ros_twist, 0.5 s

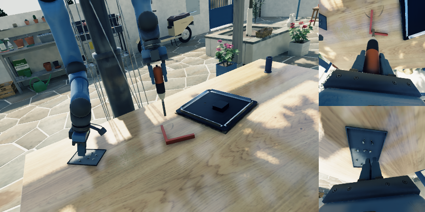R 413 -335 807, -13 -29 -95, 91 -41 0, 7. L 511 40 1045, 28 -11 -95, 38 93 1, 39. Base. Camera 1183 -272 1342, -80 35 -49, 47 87 -16

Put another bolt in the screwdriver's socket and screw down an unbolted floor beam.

right_twist: {linear: {x: -0.005, y: 0.001, z: -0.027}, angular: {x: 0.00, y: 0.00, z: -0.35}}
right_gripper: {position: 0.009}
left_twist: {linear: {x: 0.000, y: 0.000, z: 0.000}, angular: {x: 0.00, y: 0.00, z: 0.00}}
left_gripper: {position: 0.029}
cmd_vel: {linear: {x: 0.000, y: 0.000}, angular: {z: 0.000}}
